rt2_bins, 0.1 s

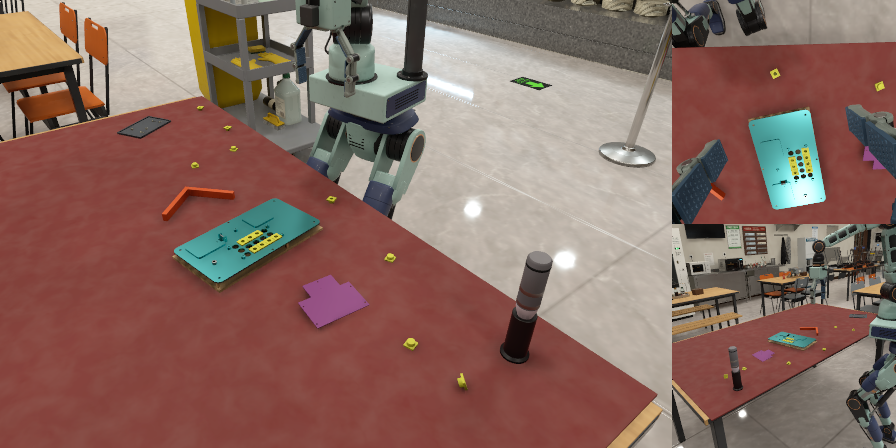R 379 204 310, 0 0 -100, -1 100 0, 121. Base. Camera 1172 901 671, -63 -53 -56, -64 77 -1

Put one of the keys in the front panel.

0 125 127 113 128 128 131 105 128 128 128
